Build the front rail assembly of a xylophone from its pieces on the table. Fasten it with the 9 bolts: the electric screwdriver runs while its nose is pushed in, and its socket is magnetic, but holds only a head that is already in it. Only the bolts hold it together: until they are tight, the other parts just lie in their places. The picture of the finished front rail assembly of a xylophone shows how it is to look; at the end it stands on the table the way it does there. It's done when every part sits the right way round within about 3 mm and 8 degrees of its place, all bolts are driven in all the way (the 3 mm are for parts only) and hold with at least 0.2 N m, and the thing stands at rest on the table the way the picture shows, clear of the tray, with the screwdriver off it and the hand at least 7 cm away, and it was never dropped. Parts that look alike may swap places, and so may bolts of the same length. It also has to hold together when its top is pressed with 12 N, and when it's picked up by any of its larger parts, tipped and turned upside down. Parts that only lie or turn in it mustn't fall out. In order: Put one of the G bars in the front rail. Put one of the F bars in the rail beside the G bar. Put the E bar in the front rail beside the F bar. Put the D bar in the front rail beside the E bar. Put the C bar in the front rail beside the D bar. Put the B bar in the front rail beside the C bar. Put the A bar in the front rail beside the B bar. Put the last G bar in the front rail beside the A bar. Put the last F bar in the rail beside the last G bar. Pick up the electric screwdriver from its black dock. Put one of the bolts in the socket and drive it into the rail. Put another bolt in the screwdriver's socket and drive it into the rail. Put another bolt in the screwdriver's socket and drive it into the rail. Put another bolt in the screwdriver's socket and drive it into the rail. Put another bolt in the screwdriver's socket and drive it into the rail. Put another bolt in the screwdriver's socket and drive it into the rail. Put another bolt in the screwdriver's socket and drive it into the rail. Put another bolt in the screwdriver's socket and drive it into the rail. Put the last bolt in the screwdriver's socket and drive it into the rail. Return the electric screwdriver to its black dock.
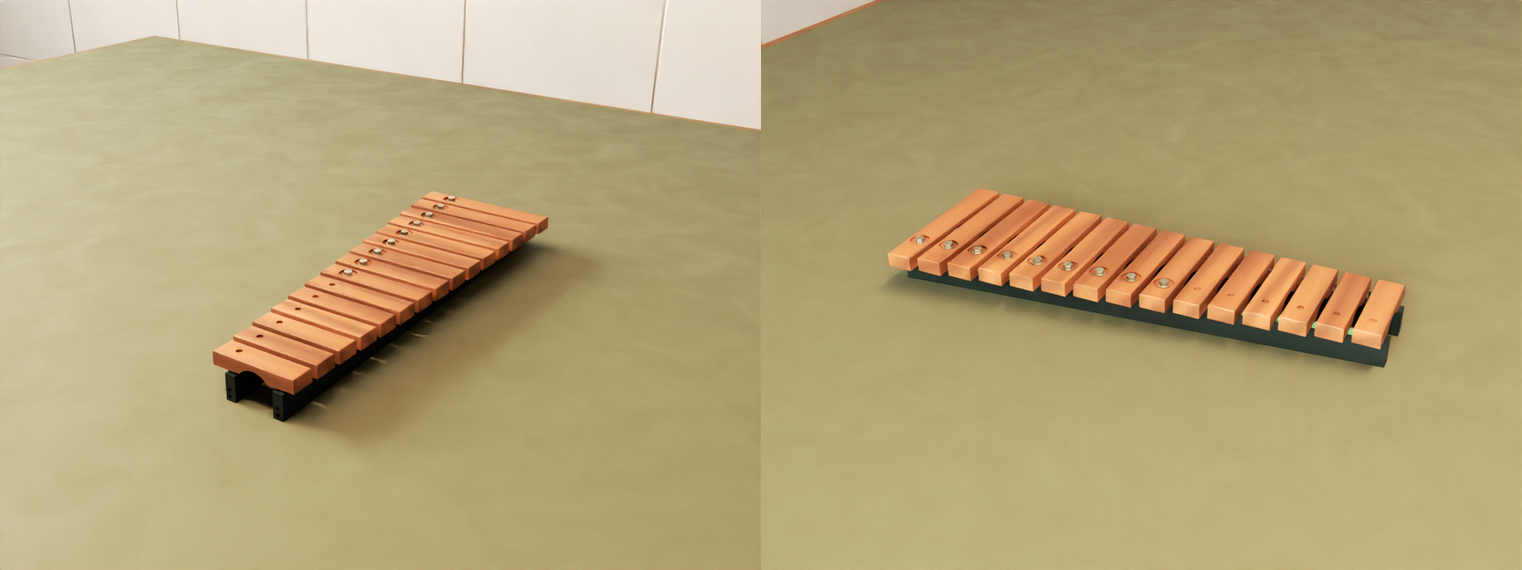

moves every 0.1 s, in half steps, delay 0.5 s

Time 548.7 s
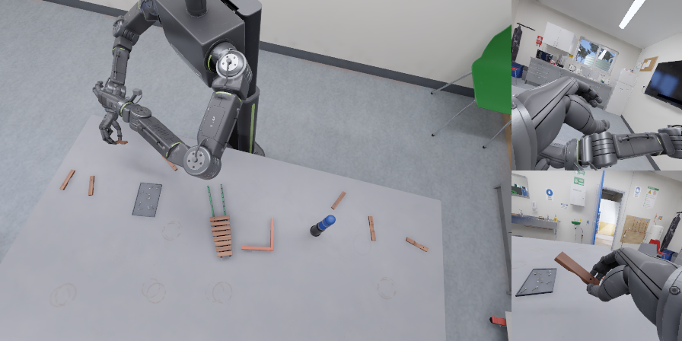C567 R369749383528577442441466426012t513528603i520553605m505553605r492536547l482535543e370712499 L377696411469529590591535521032t512483604i520438606m506438605r492466555l482467550e471685331

R503540448539494525500
R502540450539494525500t501511496
R502540452538494525500
R504530466527496518500e514490418
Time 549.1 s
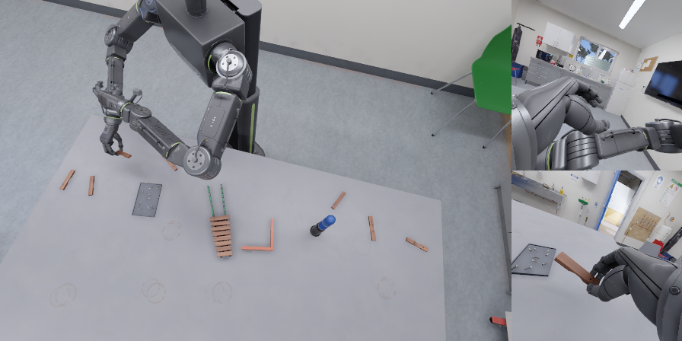C567 R369757375518591463448476418012t513528603i520553605m505553605r492536547l482535543e366711485 L377696411469529590591535521032t512483604i520438606m506438605r492466555l482467550e471685331

R503514481515498511500
hold
hold
hold
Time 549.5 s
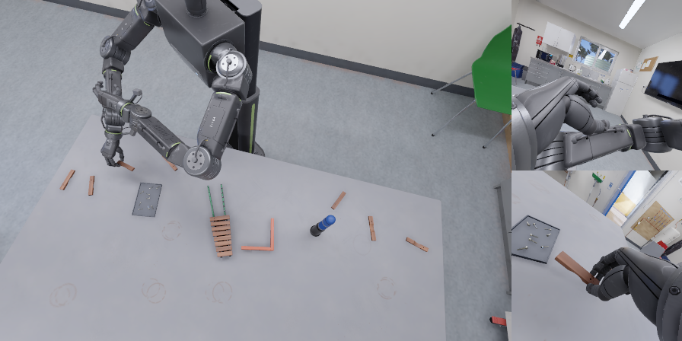C567 R368765366505599486454490412012t514528604i520553605m505553605r492536547l482535543e367710467 L377696411469529590591535521032t512483604i520438606m506438605r492466555l482467550e471685331

hold
hold
hold
hold
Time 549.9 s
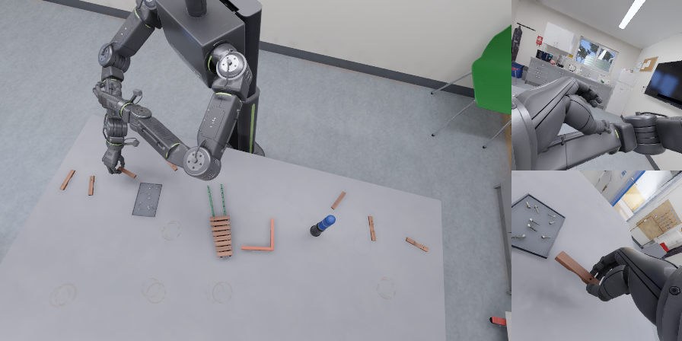C567 R369769362497600498456497410012t514529603i520553605m505553605r492536547l482535543e369709457 L378696411469529590591535521032t512483604i520438606m506438605r492466555l482467550e470685331

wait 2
B498504503
B494512509
Rt500511497 B488523516
B482534524
B478543530
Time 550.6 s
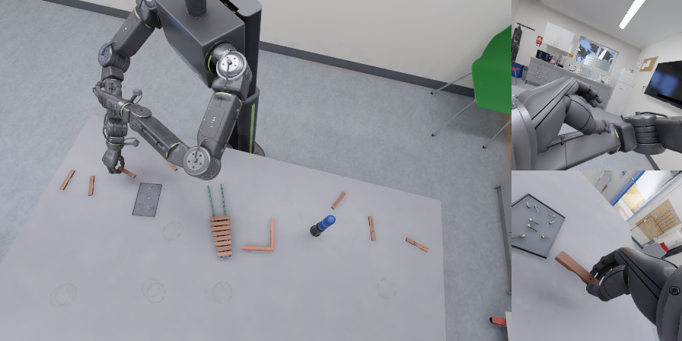C567 R368769362497600499456497410012t514529603i520553605m505553605r492536547l482535543e369709457 L378696411469529590591535521032t512483604i520438606m506438605r492466555l482467550e470685331

Rt501511496 B474550535
B471555539
B469557541
B469557542
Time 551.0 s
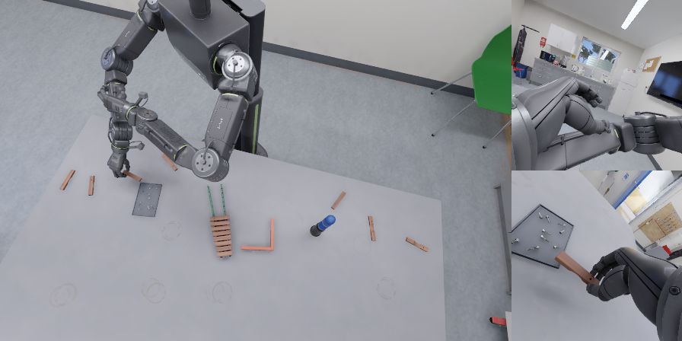C567 R375769358498600498458497409012t514529603i520553605m505553605r492536547l482535543e374709452 L382697407467529590591535523032t512483604i520438606m506438605r492466555l482467550e479685329

B470556540
B472552537
B475545533
B480537527
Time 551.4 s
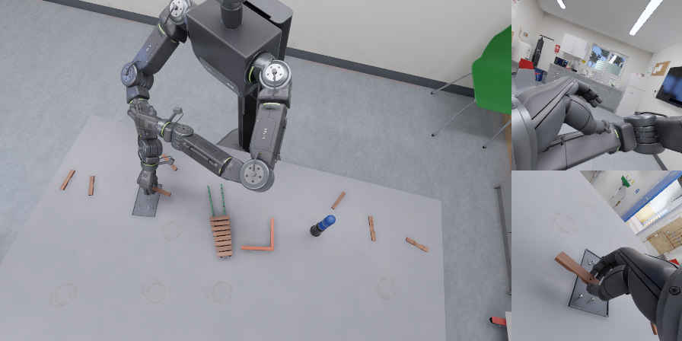C567 R408769340497600498468497405012t514529604i520553605m505553605r492536547l482535543e396709434 L410696390458529586588535532032t512483604i520438606m506438605r492466555l482467550e513685322

B486528520
B492517512
hold
hold
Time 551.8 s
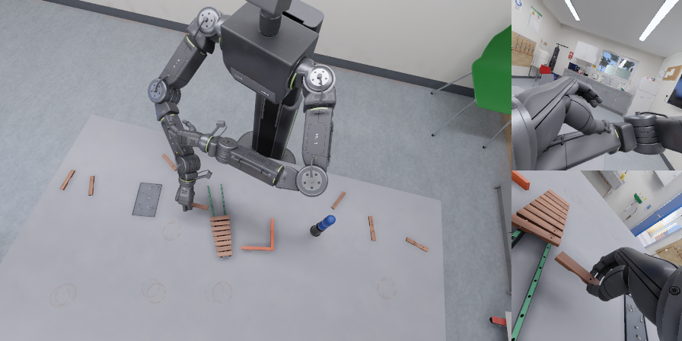C567 R447769323497600498479497402012t514529604i520553605m505553605r492536547l482535543e424709416 L444696373448529580584535542032t512483604i520438606m506438605r492466555l482467550e553685319

hold
hold
hold
hold
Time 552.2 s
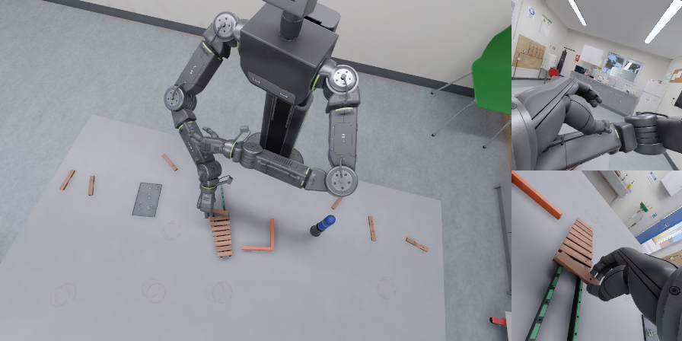C567 R469769317497600498485497401012t514529604i520553605m505553605r492536547l482535543e439709408 L463696367443529577581535547032t512483604i520438606m506438605r492466555l482467550e574685319

hold
R499500502
hold
hold
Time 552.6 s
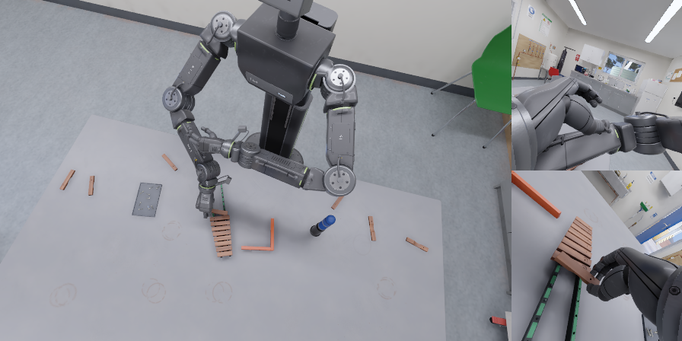C567 R468769317498600498485497401012t514529604i520553605m505553605r492536547l482535543e440709408 L461696367443529577581535547032t512483604i520438606m506438605r492466555l482467550e574685319

hold
hold
hold
hold
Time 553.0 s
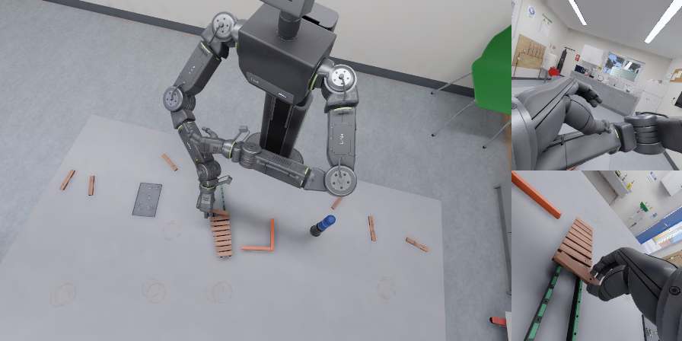C567 R468769317497600498485497401012t514529604i520553605m505553605r492536547l482535543e440709408 L462696367443529577581535547032t512483604i520438606m506438605r492466555l482467550e575685319

hold
hold
hold
hold
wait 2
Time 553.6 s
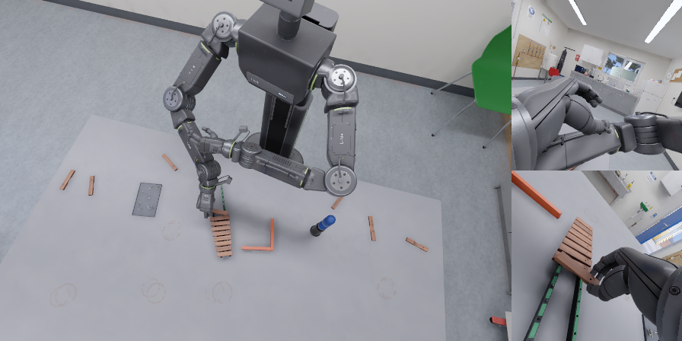C567 R468769317497600498485497401012t514529604i520553605m505553605r492536547l482535543e440709408 L462696367443529577581535547032t512483604i520438606m506438605r492466555l482467550e575685319

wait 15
R499500502
R495502505505500503500
R490506509510502506500
R492508508510502506500
R495510505507502504500
R499512504
R500514502
R504516501
R508514500t501512496
R513508501
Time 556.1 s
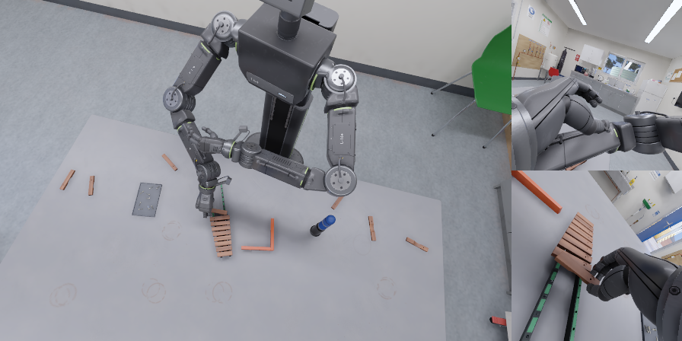C567 R467770318495600502485501401012t514529604i520553605m505553605r492536547l482535543e440708407 L462696367443529577581535547032t512483604i520438606m506438605r492466555l482467550e575685319

R515504500
hold
hold
R502498501
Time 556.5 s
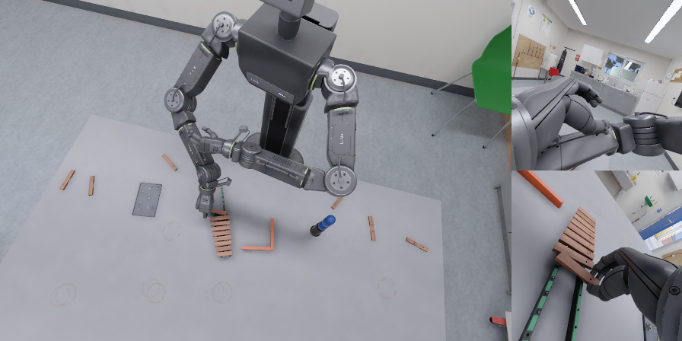C567 R466773318494600503484503401012t514529604i520553605m505553605r492536547l482535543e441709406 L462696367443529577581535547032t512483604i520438606m506438605r492466555l482467550e575685319

hold
hold
hold
hold
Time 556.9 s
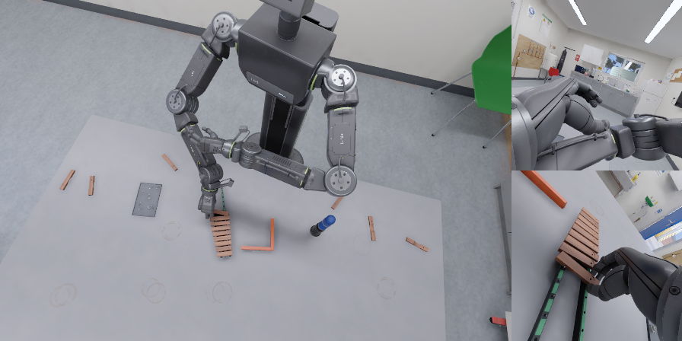C567 R469774318494600503484502401012t514529604i520553605m505553605r492536547l482535543e443710406 L462696367443529577581535547032t512483604i520438606m506438605r492466555l482467550e575685319

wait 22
Rt501509497i499496499m500496499
Rt500503499i500499500m500499500
Rt500499500i500501500m500501500
Ri500501500
Rt500498500i500502500m500502500
hold
Rm500501500
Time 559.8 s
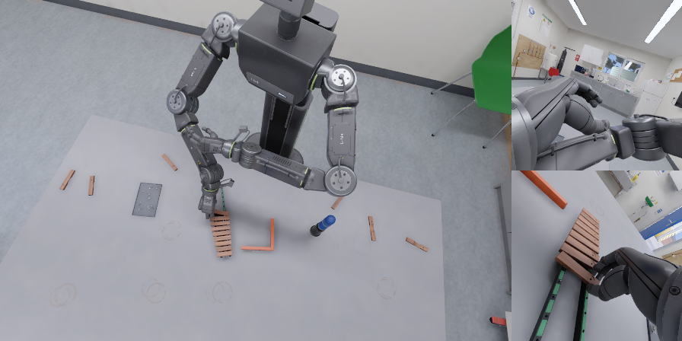C567 R469774318494600503484502401012t514529604i520553605m505553605r492536547l482535543e443710406 L462696367443529577581535547032t512483604i520438606m506438605r492466555l482467550e575685319

Rt500498500r500500501l500500501
Rt500497501r500498505l501498502
Rr500499504l500499504
R499498502t499497501i500501500m500501500r500498504l500499503
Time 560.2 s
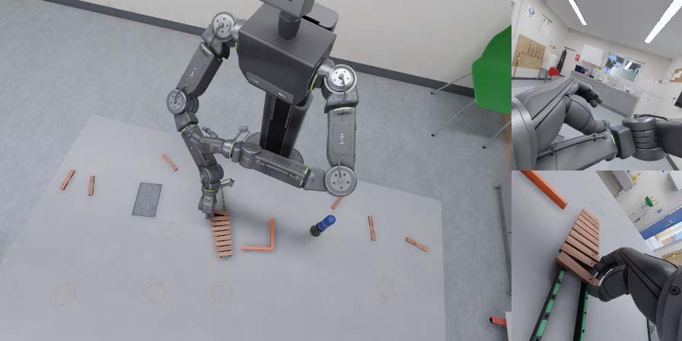C567 R469774318494600503484502401015t513527604i520555605m505555605r492536547l482535543e443710406 L462696367443529577581535547032t512483604i520438606m506438605r492466555l482467550e575685319

R493498504r500500504
R488498503500502500500l500500501
R489500505498514499500r500501503l500500501
R491500504497526497500r500500502l500500501
